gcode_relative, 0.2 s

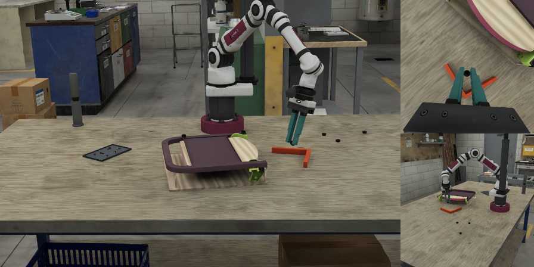R 389 233 78, 12 -25 -96, -72 -69 9, 15. Camera 2108 45 635, -95 -6 -29, -5 100 -3

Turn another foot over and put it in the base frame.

G91 G1 X24.7 Y-13.5 Z6.4 A-5.9 B-5.2 C-0.8 S12.1
